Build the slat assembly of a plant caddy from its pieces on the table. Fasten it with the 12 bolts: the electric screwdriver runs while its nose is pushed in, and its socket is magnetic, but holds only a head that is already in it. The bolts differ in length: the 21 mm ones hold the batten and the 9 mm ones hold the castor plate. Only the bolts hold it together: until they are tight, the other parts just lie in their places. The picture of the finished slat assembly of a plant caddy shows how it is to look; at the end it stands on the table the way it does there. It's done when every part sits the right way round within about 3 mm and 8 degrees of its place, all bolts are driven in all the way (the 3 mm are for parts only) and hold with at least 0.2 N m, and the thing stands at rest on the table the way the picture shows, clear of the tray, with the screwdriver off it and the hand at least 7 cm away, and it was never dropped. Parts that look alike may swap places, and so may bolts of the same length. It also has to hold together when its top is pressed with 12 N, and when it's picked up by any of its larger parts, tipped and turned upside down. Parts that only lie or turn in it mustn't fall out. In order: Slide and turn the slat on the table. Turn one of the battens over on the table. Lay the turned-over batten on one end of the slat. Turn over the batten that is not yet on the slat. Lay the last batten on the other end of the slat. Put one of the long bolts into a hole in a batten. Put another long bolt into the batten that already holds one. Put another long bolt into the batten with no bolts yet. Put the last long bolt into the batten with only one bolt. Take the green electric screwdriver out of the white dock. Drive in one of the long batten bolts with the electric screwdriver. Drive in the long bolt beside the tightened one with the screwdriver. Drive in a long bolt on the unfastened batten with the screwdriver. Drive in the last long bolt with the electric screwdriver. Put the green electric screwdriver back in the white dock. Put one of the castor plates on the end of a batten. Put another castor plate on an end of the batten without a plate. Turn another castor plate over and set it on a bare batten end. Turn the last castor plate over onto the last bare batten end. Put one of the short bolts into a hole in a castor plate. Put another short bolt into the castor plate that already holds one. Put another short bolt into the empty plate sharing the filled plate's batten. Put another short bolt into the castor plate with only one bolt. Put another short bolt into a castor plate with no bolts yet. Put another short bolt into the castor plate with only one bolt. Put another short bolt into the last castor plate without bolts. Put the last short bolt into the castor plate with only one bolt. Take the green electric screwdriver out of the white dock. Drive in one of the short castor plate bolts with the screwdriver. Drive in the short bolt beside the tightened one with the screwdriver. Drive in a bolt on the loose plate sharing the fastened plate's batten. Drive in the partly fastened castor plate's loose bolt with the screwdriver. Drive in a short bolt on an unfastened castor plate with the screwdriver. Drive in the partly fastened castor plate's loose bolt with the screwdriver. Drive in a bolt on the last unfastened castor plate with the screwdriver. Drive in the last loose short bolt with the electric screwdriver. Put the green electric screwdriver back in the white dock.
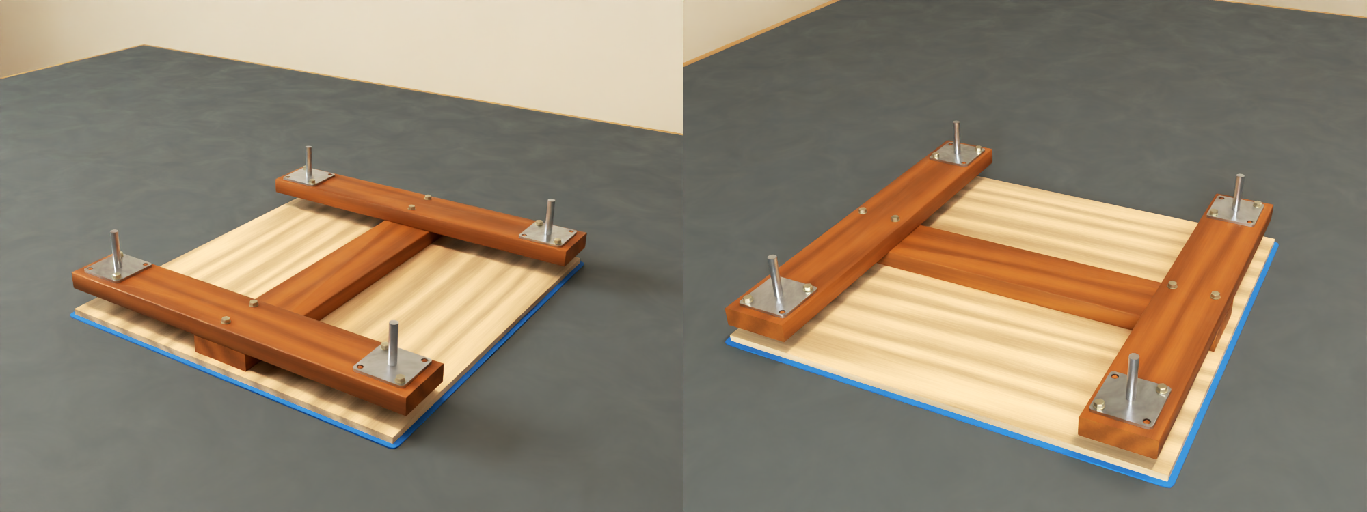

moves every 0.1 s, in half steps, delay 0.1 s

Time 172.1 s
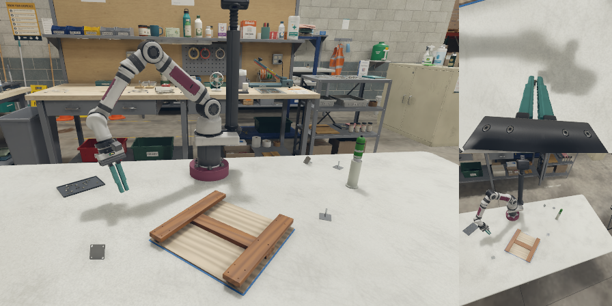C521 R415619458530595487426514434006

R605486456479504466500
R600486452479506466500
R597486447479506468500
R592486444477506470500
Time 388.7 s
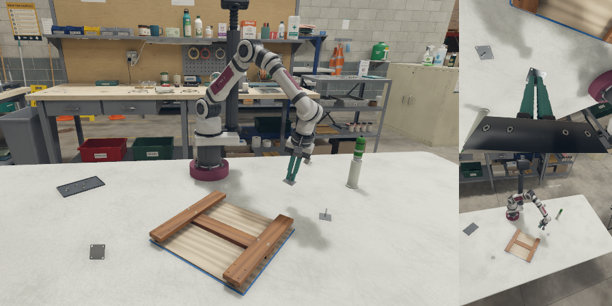C521 R554606458494597523409485539005

R476510403489494486500
R473514408489494488500
R472518414490494490500
R474526434491496494500
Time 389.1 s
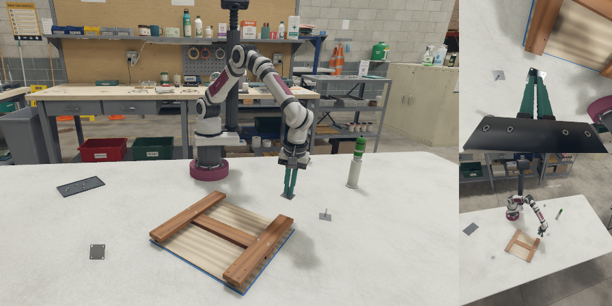C521 R548608438502598517407496535005

R480532453493498495500
R488534472495498497500
R493532487
R499524494
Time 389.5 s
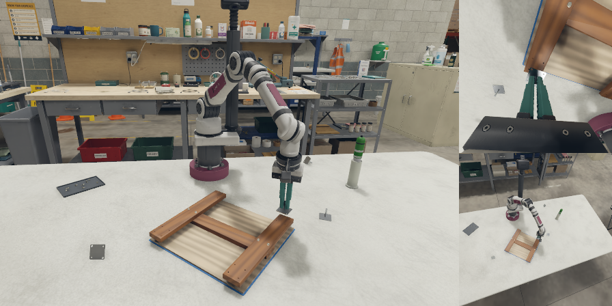C521 R544615429505599514406500534005

R499516496
R500508498
hold
hold
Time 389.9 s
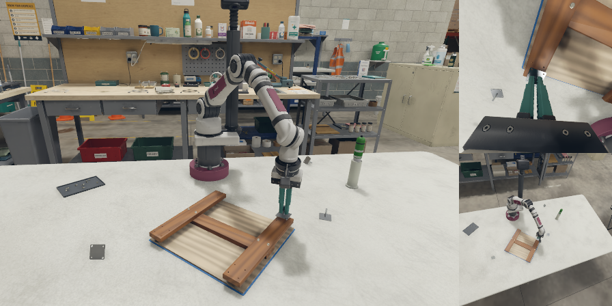C521 R544618429505599513406500534005

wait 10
R500500498
R498502492
R496504489498498500500
R495504487
R498504490500498500500
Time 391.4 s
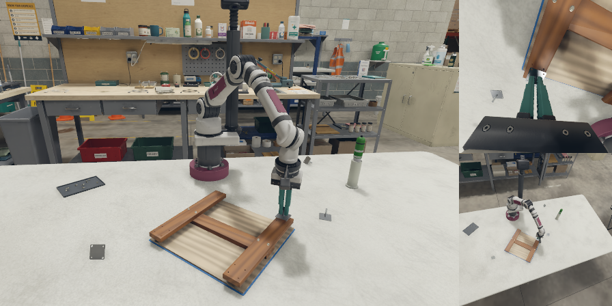C521 R544618427505599513406500533005

R499504494
R499504496
R500506498
R500508500
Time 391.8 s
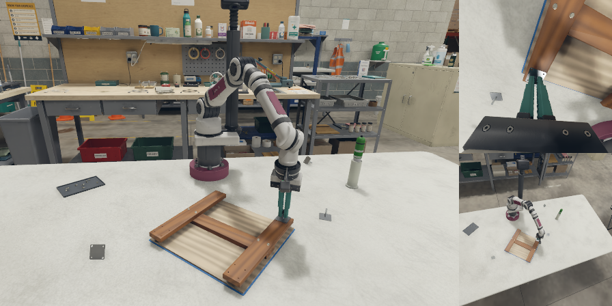C521 R543619426504599513405500533005

R500508502
R500506500
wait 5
R500504500
R500502500498500500514
